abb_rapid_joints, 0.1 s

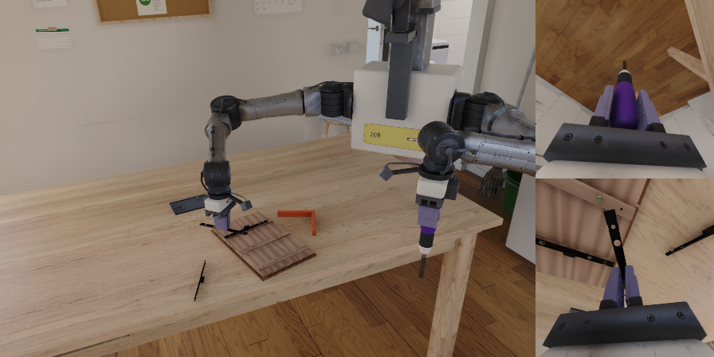R joints 83 63 -99 96 85 -75 -61, 516 -401 90, 0 0 -100, 100 10 0, 7. L joints 90 40 -77 100 92 -102 -28, 530 185 277, 0 -1 -100, -100 -2 0, 34. Torso joints 438. Base. Camera 1384 286 763, -77 -46 -43, -49 87 -4
T_ROB_R: MoveAbsJ [83.2,62.5,-99.0,96.1,84.9,-75.2,-61.1], vmax, fine, tool0;
T_ROB_R: g_MoveTo 6.7;
T_ROB_L: MoveAbsJ [89.6,39.5,-77.5,100.2,92.4,-101.8,-27.9], vmax, fine, tool0;
T_ROB_L: g_MoveTo 34.0;
Set_torso [437.8];
Set_base [0.0,0.0,0.0];

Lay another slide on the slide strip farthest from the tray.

T_ROB_R: MoveAbsJ [83.2,60.0,-98.5,98.3,84.6,-76.4,-65.5], vmax, fine, tool0;
T_ROB_R: g_MoveTo 0.0;
T_ROB_L: g_MoveTo 1.4;
Set_base [-0.1,-0.1,0.0];
